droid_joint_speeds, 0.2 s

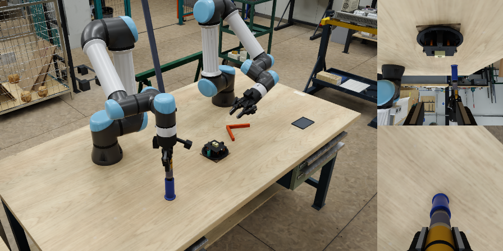R joints -14 -7 123 117 89 -55, 483 -386 173, 1 2 -100, 64 -76 -1, 30. L joints -8 -5 139 112 26 66, 408 115 182, -3 -92 -40, 100 -3 -1, 40. Camera 1393 -1133 1067, -62 59 -52, 68 73 0

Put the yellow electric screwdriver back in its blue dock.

[0.00, 0.00, 0.00, 0.00, 0.00, 0.00, 1.00, 0.00, 0.00, 0.00, 0.00, 0.00, 0.00, 0.53]
